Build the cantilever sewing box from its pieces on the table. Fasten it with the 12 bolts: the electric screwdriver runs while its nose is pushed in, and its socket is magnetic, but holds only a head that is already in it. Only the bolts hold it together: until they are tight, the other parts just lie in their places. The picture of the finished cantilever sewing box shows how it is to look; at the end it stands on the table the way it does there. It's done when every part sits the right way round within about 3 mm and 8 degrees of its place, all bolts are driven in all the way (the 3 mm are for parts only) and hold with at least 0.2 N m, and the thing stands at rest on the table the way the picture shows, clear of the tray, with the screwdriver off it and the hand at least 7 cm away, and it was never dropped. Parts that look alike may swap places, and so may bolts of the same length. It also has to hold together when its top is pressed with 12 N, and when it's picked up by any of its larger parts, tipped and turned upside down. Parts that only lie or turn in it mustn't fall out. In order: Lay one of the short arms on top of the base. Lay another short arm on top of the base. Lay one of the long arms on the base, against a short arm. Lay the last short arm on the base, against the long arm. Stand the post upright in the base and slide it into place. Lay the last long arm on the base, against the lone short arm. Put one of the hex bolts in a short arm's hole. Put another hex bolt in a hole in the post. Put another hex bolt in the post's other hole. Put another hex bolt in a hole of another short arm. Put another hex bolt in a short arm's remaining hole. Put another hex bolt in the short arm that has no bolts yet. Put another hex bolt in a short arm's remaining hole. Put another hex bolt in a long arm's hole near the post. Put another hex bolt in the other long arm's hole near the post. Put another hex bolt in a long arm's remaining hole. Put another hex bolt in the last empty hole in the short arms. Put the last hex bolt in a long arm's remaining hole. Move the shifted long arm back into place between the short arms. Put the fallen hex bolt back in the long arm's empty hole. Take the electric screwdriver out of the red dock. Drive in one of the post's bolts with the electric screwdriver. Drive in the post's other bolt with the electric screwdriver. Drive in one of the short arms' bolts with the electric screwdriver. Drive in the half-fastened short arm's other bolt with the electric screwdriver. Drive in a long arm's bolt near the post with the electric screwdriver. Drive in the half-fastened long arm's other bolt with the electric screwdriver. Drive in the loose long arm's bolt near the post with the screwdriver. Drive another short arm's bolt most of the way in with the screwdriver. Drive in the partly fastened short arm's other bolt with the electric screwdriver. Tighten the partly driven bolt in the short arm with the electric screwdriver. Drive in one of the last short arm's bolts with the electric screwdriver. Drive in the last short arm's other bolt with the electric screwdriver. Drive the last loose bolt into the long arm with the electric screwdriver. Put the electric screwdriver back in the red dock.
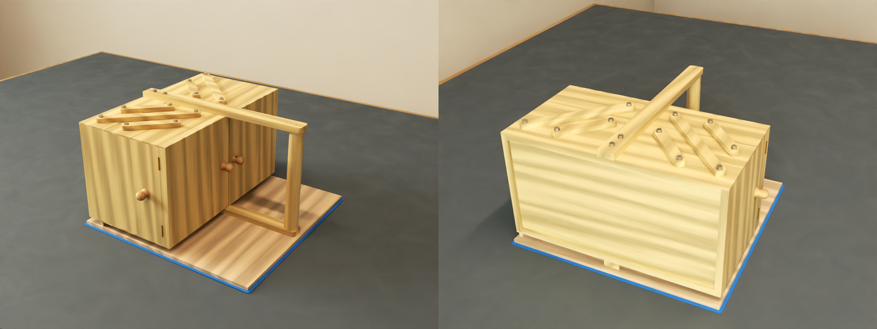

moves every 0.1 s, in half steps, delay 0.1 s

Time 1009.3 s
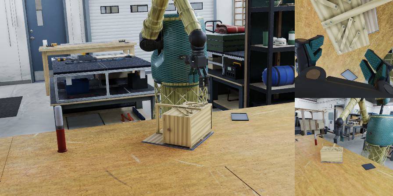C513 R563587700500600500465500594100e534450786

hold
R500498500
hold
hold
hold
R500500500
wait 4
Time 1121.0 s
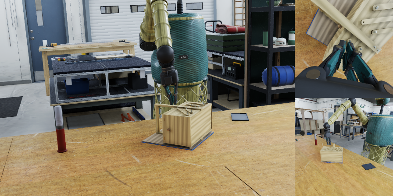C513 R530602680516599504596485478006e514466769

R510494513510524473500
R508496515512524473500
R506496515512524473500
R504494515512524473500
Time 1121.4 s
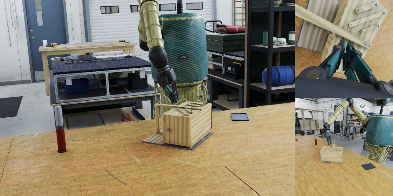C513 R532600683536593506586469460006e501466768

R506494515514522474500
R508494515515522476500
R508496513515522476500
R508496513518520474500
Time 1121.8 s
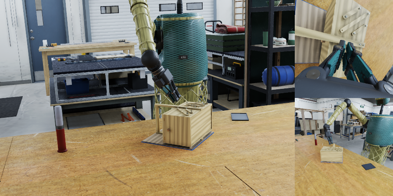C513 R533599686553584506571460442006e487468768

R508498515518518474500
R508498517518518474500
R508496517520518474500
R510494517522518475500
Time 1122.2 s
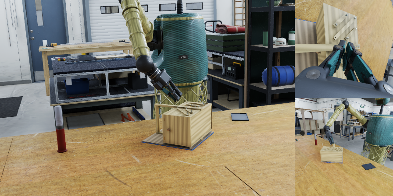C513 R535599689569572507554456428006e475472768

R510496515522516475500
R508496515522516475500
R508496515522514475500
R508496517523512475500
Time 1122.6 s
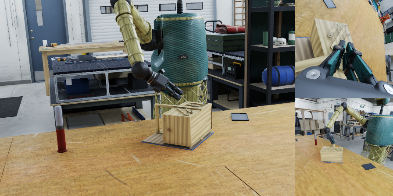C513 R537598692582557508536461415006e465478768

R506496515523512475500e466534496
R506496515525512475500
R506498513525510475500
R506498513525508475500
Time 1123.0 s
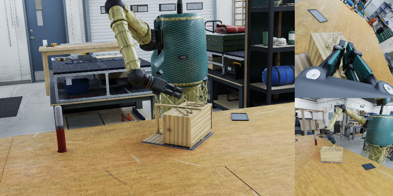C513 R538597696591540509521471407006e457485767

R506498515523508475500
R508498515523506477500
R506502513521504481500
R507506509516504486500
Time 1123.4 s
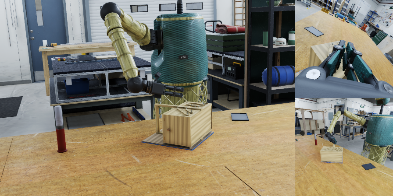C513 R539596699597521509512486402006e451493766

R503510506510504489500
R501508504505502493500
R502506502
R504504501502500500500
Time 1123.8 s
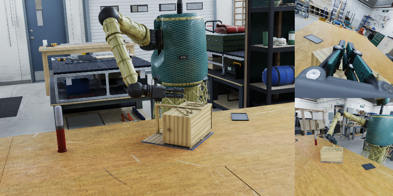C513 R540598700599512508509493401006e448499765

hold
R502500500
hold
hold
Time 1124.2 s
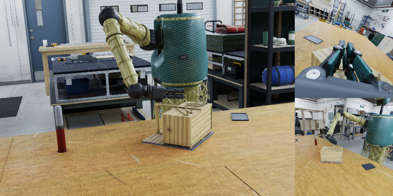C513 R540599700599512508509494401006e449499765

hold
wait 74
R500500500
R501502496
R503506492
